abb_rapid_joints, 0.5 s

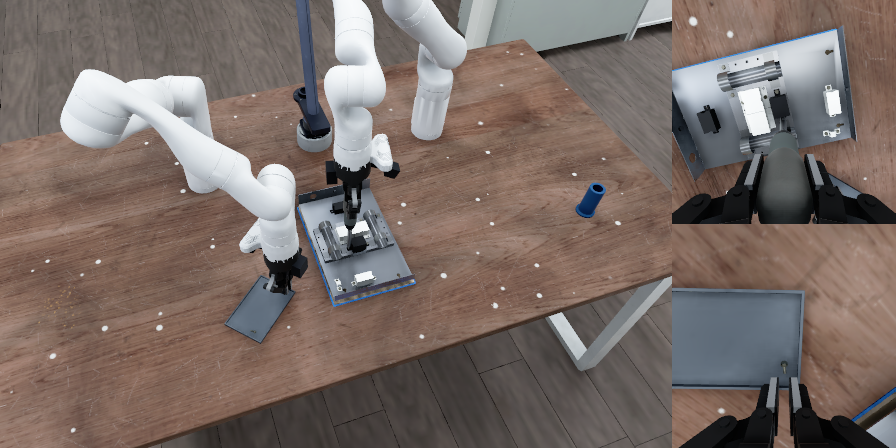R joints -21 55 -60 107 60 56 157, 476 -219 49, 0 0 -100, -69 72 0, 8. L joints 78 42 55 84 -34 72 -95, 415 -44 194, 1 1 -100, 97 -24 1, 34. Camera 1131 -337 1096, -58 21 -78, 32 95 1
T_ROB_R: MoveAbsJ [-21.5,55.4,-60.1,107.5,59.6,55.6,157.0], vmax, fine, tool0;
T_ROB_R: g_MoveTo 8.4;
T_ROB_L: MoveAbsJ [77.5,41.6,55.4,83.6,-34.1,72.5,-95.0], vmax, fine, tool0;
T_ROB_L: g_MoveTo 34.2;

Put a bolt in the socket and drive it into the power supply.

T_ROB_R: g_MoveTo 9.2;
T_ROB_L: MoveAbsJ [77.6,41.7,55.2,84.0,-34.3,71.9,-94.9], vmax, fine, tool0;
T_ROB_L: g_MoveTo 0.2;
